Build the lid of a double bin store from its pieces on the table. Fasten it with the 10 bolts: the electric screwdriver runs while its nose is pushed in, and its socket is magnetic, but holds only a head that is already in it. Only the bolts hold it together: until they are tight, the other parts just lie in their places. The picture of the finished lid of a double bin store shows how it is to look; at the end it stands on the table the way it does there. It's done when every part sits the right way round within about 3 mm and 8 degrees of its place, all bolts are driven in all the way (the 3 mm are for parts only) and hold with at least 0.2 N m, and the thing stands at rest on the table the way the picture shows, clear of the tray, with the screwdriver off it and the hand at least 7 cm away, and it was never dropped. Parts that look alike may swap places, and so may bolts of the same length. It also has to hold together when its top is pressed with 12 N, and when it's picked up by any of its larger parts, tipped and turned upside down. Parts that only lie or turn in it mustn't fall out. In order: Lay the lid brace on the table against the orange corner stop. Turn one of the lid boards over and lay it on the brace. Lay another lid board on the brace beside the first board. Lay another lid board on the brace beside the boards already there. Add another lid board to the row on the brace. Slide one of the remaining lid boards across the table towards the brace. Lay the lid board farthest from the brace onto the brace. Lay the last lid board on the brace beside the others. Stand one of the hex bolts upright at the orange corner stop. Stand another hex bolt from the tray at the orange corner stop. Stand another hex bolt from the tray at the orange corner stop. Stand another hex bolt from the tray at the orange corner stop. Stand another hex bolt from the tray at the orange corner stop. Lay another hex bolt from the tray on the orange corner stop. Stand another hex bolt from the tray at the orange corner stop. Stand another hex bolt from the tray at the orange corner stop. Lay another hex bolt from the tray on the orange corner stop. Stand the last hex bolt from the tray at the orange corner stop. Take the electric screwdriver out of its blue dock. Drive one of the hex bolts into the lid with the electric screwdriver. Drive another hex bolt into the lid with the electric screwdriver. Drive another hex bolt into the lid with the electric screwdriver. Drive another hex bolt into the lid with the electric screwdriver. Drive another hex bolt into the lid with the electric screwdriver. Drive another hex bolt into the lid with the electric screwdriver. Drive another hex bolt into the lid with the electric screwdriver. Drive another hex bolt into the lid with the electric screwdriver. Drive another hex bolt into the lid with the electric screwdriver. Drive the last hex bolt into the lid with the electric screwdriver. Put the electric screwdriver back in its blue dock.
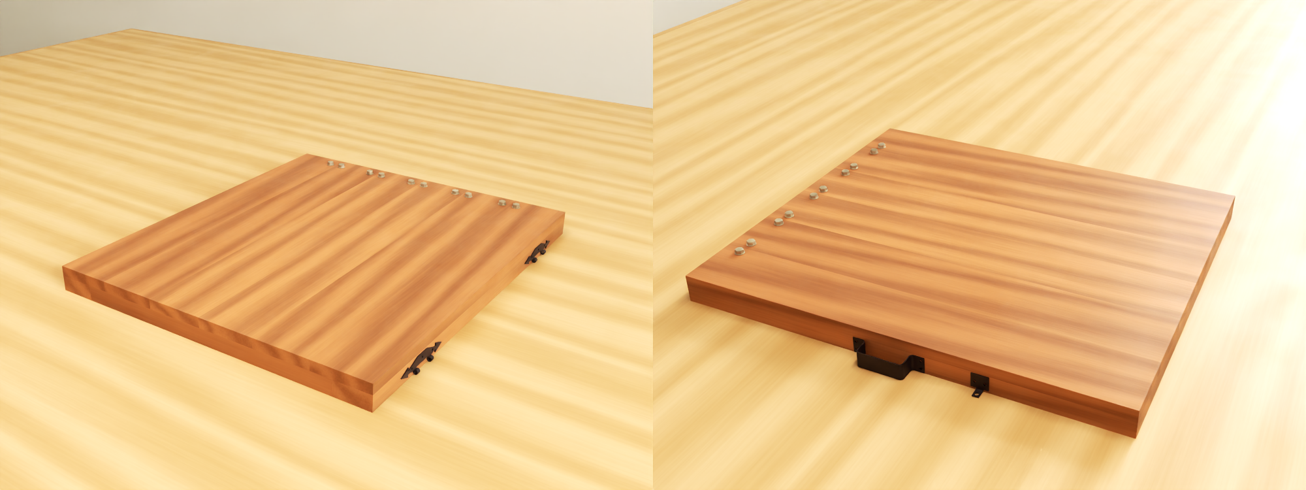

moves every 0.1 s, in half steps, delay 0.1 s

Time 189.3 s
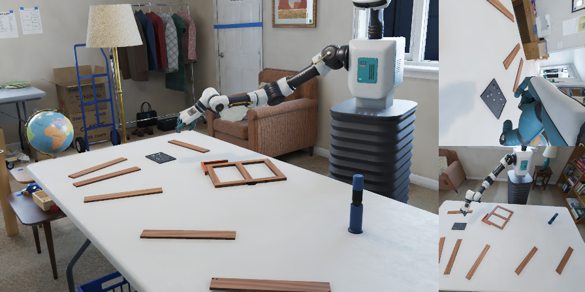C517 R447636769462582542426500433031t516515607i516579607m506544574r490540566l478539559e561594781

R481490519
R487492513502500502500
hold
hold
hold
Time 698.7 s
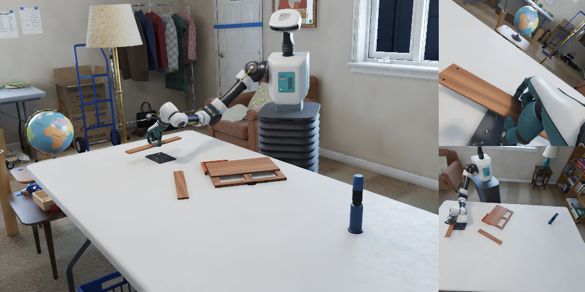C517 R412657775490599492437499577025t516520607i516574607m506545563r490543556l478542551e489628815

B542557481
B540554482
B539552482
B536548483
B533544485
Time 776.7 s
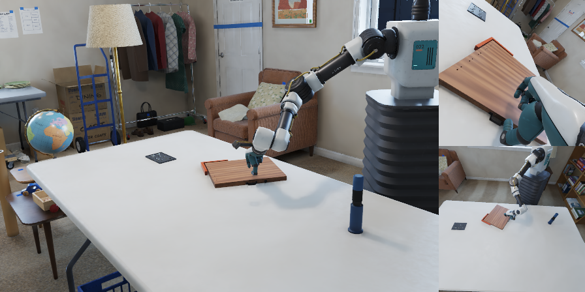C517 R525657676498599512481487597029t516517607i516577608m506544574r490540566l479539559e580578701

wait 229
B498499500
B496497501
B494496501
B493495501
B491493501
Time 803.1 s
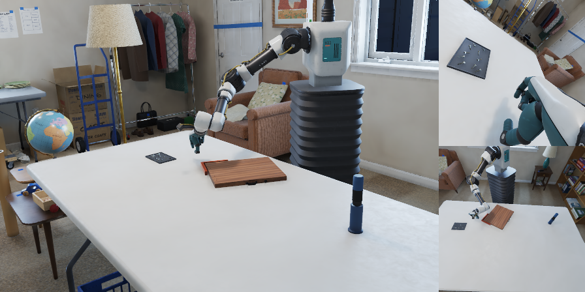C517 R459657757496599512470487595029t516517607i516577608m506544574r490540566l479539559e510578788

B462473506
B463474506
B463474506
B464475506
B465475506
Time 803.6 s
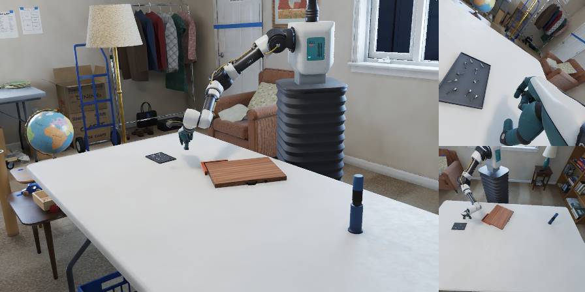C517 R444657773496599512468487594029t516517607i516577608m506544574r490540566l479539559e495578805

B466476506
B468477505
B468478505
B470478505
B471480505
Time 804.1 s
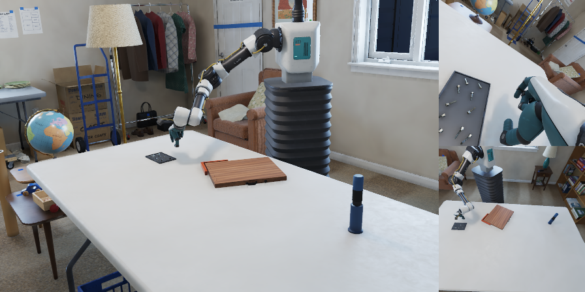C517 R432657786496599512466487593029t516517607i516577608m506544574r490540566l479539559e482578819

B472480505
B474482504
B476483504
B477484504
B479485503
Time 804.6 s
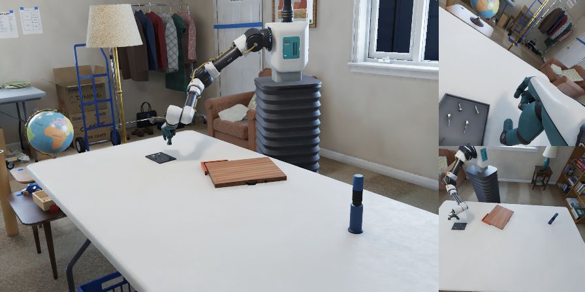C517 R421657796495599512464487593029t516517607i516577608m506544574r490540566l479539559e471578830

B481486503
B483488503
B484489503
B486490502
B488491502
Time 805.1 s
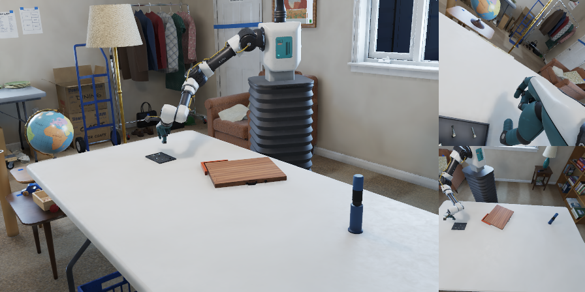C517 R414657802495599512464487592029t516517607i516577608m506544574r490540566l479539559e464578837

B490493502
B492495501
B494496501
B497498501
B499499500
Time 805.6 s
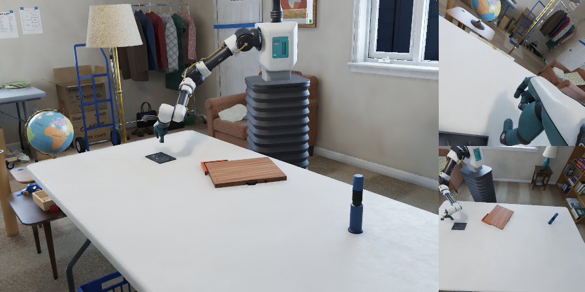C517 R412657805495599512463488592029t516517607i516577608m506544574r490540566l479539559e461578840

hold
hold
hold
hold
hold
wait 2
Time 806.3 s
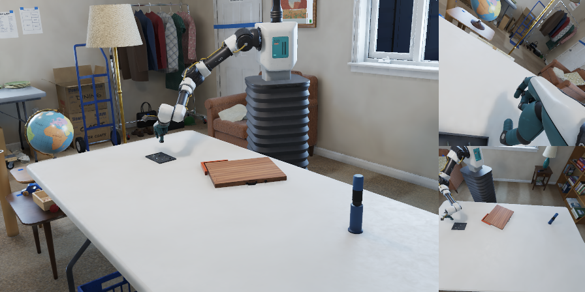C517 R411657805495599512463487592029t516517607i516577608m506544574r490540566l479539559e460578840

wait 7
R504496498
R509494487500492500500
R514492475500484500500
R518490465498472500500
R519490461496462498500t500506500i500494500
R521492457496450498500t501513500i501488500
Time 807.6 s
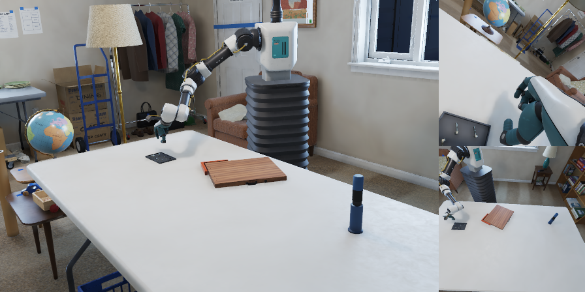C517 R414656799494599509447489584027t516518607i516576608m506544574r490540566l479539559e461578841

R521492455496442498500i501488500
R523494452498438496500i501488500
R523496452498438496500i501495500
R523498454498440496500t501502500i501496500
R519500459496444496500t500502500i500499500
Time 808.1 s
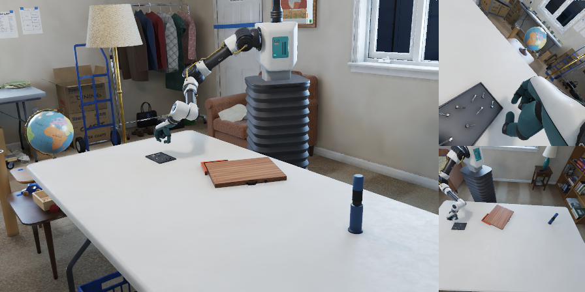C517 R419656787493600504412492547007t517530607i518562608m506544574r490540566l479539559e460577847

R515500461498450496500t500497499i501495499m500500499r500500499l500500499
R514504465498456496500t500502497i501492497m500500497r500500497l501500498
R514506469498462498500t501507496i502489495l501500497
R512508473498466498500t501509496m500500497r500500497
R511510477498474498500t500500502i499506503m500500502r500500502l500500502
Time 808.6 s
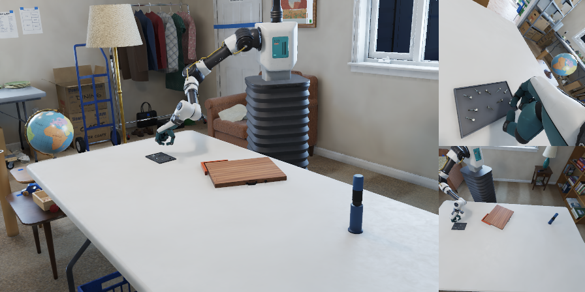C517 R423658778495600501401495511000t518536603i520551604m506543571r490540563l479539557e461577849

R509514479500480498500t499498502i498509504r500500502l500500502
R507516486t499497503m500500502
R505514492t500499501m500500502r500500501l500500501
hold
hold
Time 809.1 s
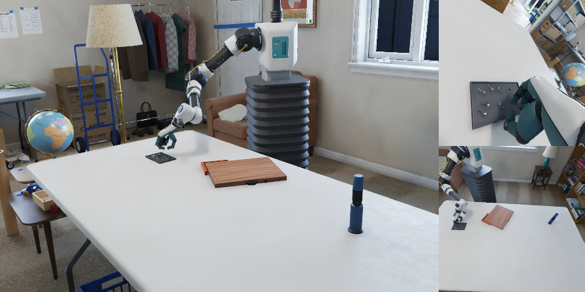C517 R424662775496600500400496502003t518534606i518560608m507543574r490540566l479539559e464582849

R502498500
hold
hold
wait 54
R496506496
R490518495
